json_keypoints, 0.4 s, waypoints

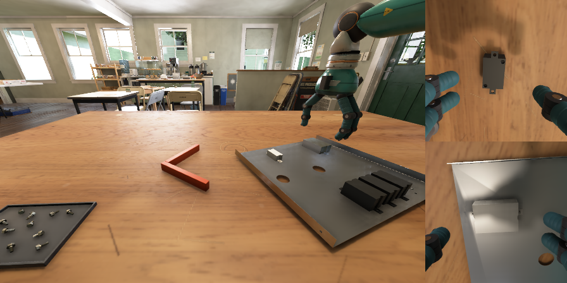R 597 -307 76, 0 0 -100, -94 -34 0, 93, tips 0 -56 146, 12 54 147, -12 54 147. L 438 623 81, 0 -1 -100, 100 -4 0, 73, tips 0 46 145, 12 -44 147, -12 -45 147. Base. Head 0 24. Camera 192 0 213, 91 0 -41, 0 -100 0
{"right": {"points": [596.9, -306.8, 196.0, 650.4, -287.6, 76.2, 544.4, -326.0, 75.8], "thumb": [0.0, -55.6, 145.6], "index": [11.5, 54.3, 146.6], "middle": [-11.5, 54.2, 146.7]}, "left": {"points": [437.6, 623.6, 200.7, 484.3, 620.8, 80.7, 391.1, 624.9, 80.6], "thumb": [0.0, 45.7, 145.4], "index": [11.5, -44.4, 146.6], "middle": [-11.5, -44.8, 146.5]}, "base": [0.0, 0.0, 0.000], "head": [0.000, 0.420]}

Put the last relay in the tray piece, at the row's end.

{"right": {"points": [596.9, -306.9, 196.1, 650.8, -287.6, 76.4, 544.1, -326.2, 75.9], "thumb": [0.0, -56.1, 145.5], "index": [11.5, 54.7, 146.6], "middle": [-11.5, 54.6, 146.6]}, "left": {"points": [437.0, 623.8, 197.0, 480.8, 621.4, 77.1, 393.6, 625.3, 77.0], "thumb": [0.0, 41.2, 145.4], "index": [11.5, -40.9, 146.6], "middle": [-11.5, -41.3, 146.5]}, "base": [-0.1, -0.1, 0.000], "head": [0.000, 0.422]}
